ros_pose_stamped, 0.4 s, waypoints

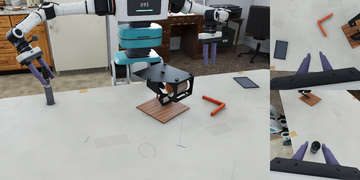R 364 -568 145, 27 47 -84, 87 -49 0, 62. L 383 331 168, 17 3 -98, 18 -98 0, 40. Base. Camera 1528 -378 659, -86 20 -47, 23 97 0
right_pose: {position: {x: 0.3643, y: -0.5680, z: 0.1449}, orientation: {x: -0.827, y: -0.486, z: -0.245, w: 0.143}}
right_gripper: {position: 0.0616}
left_pose: {position: {x: 0.3833, y: 0.3312, z: 0.1681}, orientation: {x: -0.992, y: -0.089, z: -0.087, w: 0.010}}
left_gripper: {position: 0.0397}
base: {forward: 0.0000, left: 0.0000, turn_left: 0.000}

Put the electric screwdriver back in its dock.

right_pose: {position: {x: 0.3512, y: -0.5913, z: 0.1890}, orientation: {x: -0.827, y: -0.485, z: -0.245, w: 0.143}}
left_pose: {position: {x: 0.3832, y: 0.3311, z: 0.1678}, orientation: {x: -0.992, y: -0.089, z: -0.087, w: 0.010}}
